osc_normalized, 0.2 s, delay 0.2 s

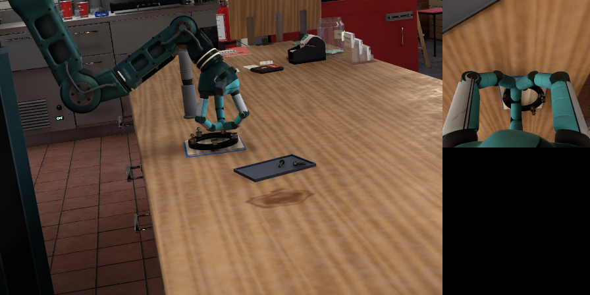R 442 170 818, -1 1 -100, -99 10 1, 2, tips 0 -11 131, 8 4 129, -7 4 129. Base. Camera 995 -1219 1194, -36 89 -27, 93 35 -11

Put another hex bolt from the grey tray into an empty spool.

[0.249, -0.110, -0.036, -0.003, -0.006, -0.272, 0.79, 0.000, -0.032, 0.022, 0.041, 0.025, 0.030, -0.041, 0.025, 0.032, 0.000, 0.000, 0.000]
